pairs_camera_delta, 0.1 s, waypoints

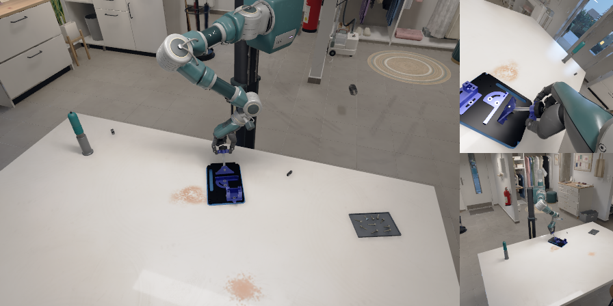R -23 -9 1186, 0 79 62, -100 5 -6, 22, tips 18 24 124, 18 77 125, 6 45 62, -10 43 56, -22 42 51. Base. Camera 886, 0 -75 -66

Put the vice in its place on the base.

position x=-3 y=-8 z=+43 rotation rx=+0.3 ry=+0.0 rz=+0.0 grip=-15 thumb thumb_x=+5 thumb_y=+38 thumb_z=-16 index index_x=+2 index_y=-40 index_z=-15 middle middle_x=+0 middle_y=+0 middle_z=+0 ring ring_x=+0 ring_y=+0 ring_z=+0 little little_x=+0 little_y=+0 little_z=+0 | base forward=+0 left=+0 turn_left=+0.0
